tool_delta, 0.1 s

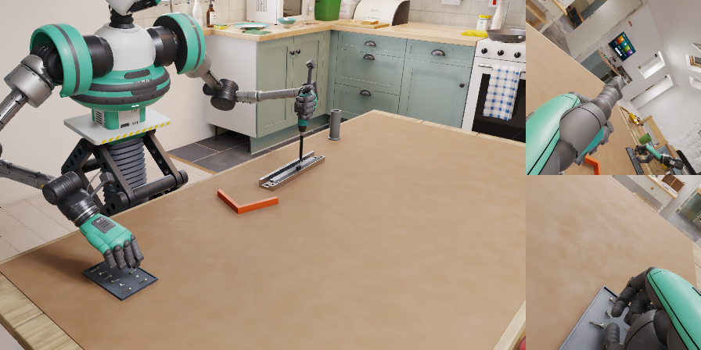R -292 634 914, 16 99 3, 85 -12 -50, 1, tips 17 35 106, 18 59 108, 7 43 74, -10 40 66, -21 39 59. L 86 417 1501, -78 -3 -63, -63 -1 78, 0, tips 65 -96 79, 22 -49 84, 5 -47 84, -11 -43 82, -30 -56 81. Base. Camera 658, 0 41 91, 100 -1 0

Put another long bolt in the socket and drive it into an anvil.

R500500500500500500501t500500500i500500499m500500500r500500500l500500500 L498501499500499500500t500500500i500500497m500499497r500500498l500500500
